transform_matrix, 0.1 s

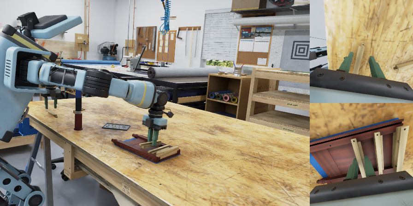R 481 -572 41, -9 -1 -100, 8 -100 0, 18. L 345 285 51, 0 1 -100, 100 -3 0, 46. Base. Camera -291 -1409 447, 67 72 -19, 74 -67 6
right matrix: 0.993 0.079 -0.090 0.481 0.079 -0.997 -0.009 -0.572 -0.090 0.001 -0.996 0.041; gripper: 0.018
left matrix: 0.033 0.999 0.001 0.345 0.999 -0.033 0.009 0.285 0.009 0.001 -1.000 0.051; gripper: 0.046
base: 0.000 0.000 0.000

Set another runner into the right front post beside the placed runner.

right matrix: 0.993 0.080 -0.090 0.483 0.079 -0.997 -0.009 -0.571 -0.090 0.002 -0.996 0.040; gripper: 0.000
